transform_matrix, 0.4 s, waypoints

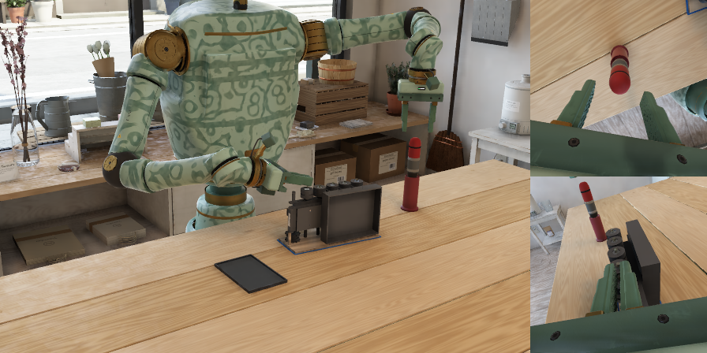R 460 -55 155, 17 95 -27, 98 -18 1, 6. L 450 314 230, 0 1 -100, -65 -76 -1, 56. Base. Camera 1655 -979 680, -78 53 -32, 56 83 1
right matrix: 0.039 0.984 0.174 0.460 0.266 -0.178 0.947 -0.055 0.963 0.010 -0.269 0.155; gripper: 0.006
left matrix: 0.763 -0.647 -0.001 0.450 -0.647 -0.763 0.009 0.314 -0.007 -0.007 -1.000 0.230; gripper: 0.056
base: 0.000 0.000 0.000

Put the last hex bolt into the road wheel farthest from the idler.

right matrix: 0.039 0.984 0.174 0.458 0.267 -0.178 0.947 -0.056 0.963 0.010 -0.269 0.148; gripper: 0.000
